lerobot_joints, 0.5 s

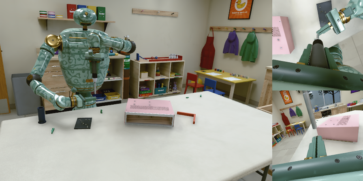R joints 36 33 -52 76 -57 72 -127, 445 -54 140, -3 100 0, 100 3 0, 2. L joints 96 3 -77 86 134 -128 83, 443 -44 320, 1 0 -100, -71 -71 -1, 33. Torso joints 346. Base. Camera 1681 -419 600, -84 46 -30, 47 88 4
{"right_j1.pos": 35.5, "right_j2.pos": 32.8, "right_j3.pos": -52.3, "right_j4.pos": 76.1, "right_j5.pos": -57.2, "right_j6.pos": 71.5, "right_j7.pos": -126.5, "right_grip.pos": 2, "left_j1.pos": 95.8, "left_j2.pos": 3.3, "left_j3.pos": -77.5, "left_j4.pos": 85.8, "left_j5.pos": 133.5, "left_j6.pos": -127.9, "left_j7.pos": 82.6, "left_grip.pos": 30, "t1.pos": 345.8, "forward.pos": 0.0, "left.pos": 0.0, "turn_left.pos": 0.0}

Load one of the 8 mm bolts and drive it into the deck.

{"right_j1.pos": 35.5, "right_j2.pos": 32.8, "right_j3.pos": -52.3, "right_j4.pos": 76.1, "right_j5.pos": -57.2, "right_j6.pos": 71.5, "right_j7.pos": -126.5, "right_grip.pos": 3, "left_j1.pos": 93.4, "left_j2.pos": 3.6, "left_j3.pos": -78.0, "left_j4.pos": 86.7, "left_j5.pos": 130.5, "left_j6.pos": -126.5, "left_j7.pos": 82.0, "left_grip.pos": 0, "t1.pos": 345.9, "forward.pos": 0.0, "left.pos": 0.1, "turn_left.pos": 0.0}
